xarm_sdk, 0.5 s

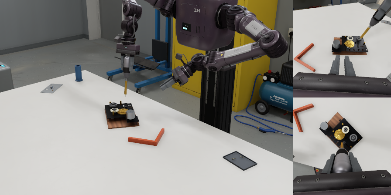R 469 -122 235, 19 10 -98, 33 -94 -3, 35. L 407 73 177, 68 -48 -56, -58 -82 0, 12. Base. Camera 1560 1256 842, -61 -69 -40, -75 67 -1
right.set_servo_cartesian([468.9, -122.1, 235.4, -178.2, -12.1, 19.2])
right.set_gripper_position(267)
left.set_servo_cartesian([407.0, 73.1, 176.7, 179.8, -55.8, -35.1])
left.set_gripper_position(91)
base.move(0.0, 0.0, 0.0)

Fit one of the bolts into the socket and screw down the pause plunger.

right.set_servo_cartesian([463.3, -131.5, 212.1, -180.0, -13.8, 19.1])
right.set_gripper_position(0)
left.set_servo_cartesian([408.6, 73.9, 176.5, 179.8, -55.8, -35.1])
base.move(0.0, 0.1, 0.0)
